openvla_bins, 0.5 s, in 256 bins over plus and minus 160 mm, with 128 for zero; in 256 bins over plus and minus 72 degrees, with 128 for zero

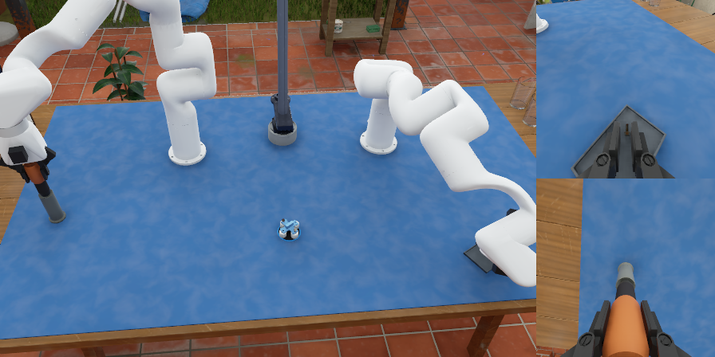R -623 -18 1222, 0 70 71, 97 -18 18, 38. L 612 177 1233, 23 -7 97, 95 22 -21, 14. Camera 1045, 0 -70 -71

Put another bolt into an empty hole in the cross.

128 128 128 128 128 128 80 128 130 129 128 128 128 39
